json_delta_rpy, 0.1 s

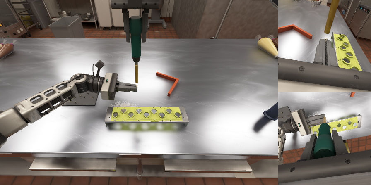R 486 9 297, 1 0 -100, 0 -100 0, 34. L 484 19 98, 0 -99 -12, -100 0 0, 2. Base. Head 0 45. Camera 122 0 434, 71 0 -71, 0 -100 0

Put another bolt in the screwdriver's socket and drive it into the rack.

{"right": {"position": {"x": -1.0, "y": 0.0, "z": -2.0}, "grip": 0.22}, "left": {"grip": 0.04}}
